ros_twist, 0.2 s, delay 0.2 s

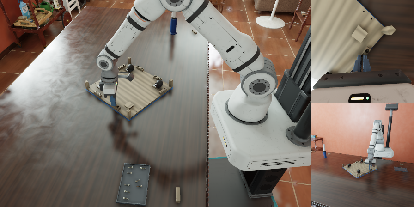R 590 -172 36, 1 0 -100, 9 100 1, 5. Base. Camera 486 645 776, -7 -73 -68, -99 10 0

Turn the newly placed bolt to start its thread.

twist: {linear: {x: 0.000, y: 0.002, z: 0.003}, angular: {x: 0.00, y: 0.00, z: 0.00}}
gripper: {position: 0.004}
cmd_vel: {linear: {x: 0.000, y: 0.000}, angular: {z: 0.00}}
